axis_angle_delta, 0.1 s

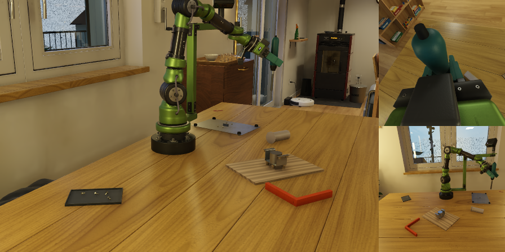R 280 409 1065, 74 40 -55, 47 -88 -1, 35. Camera 716 -1305 1244, -43 87 -26, 90 45 1

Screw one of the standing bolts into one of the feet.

position: -2.3 0.6 -0.2; rotation: -0.02 -0.07 1.00 9.5; gripper: 0.0
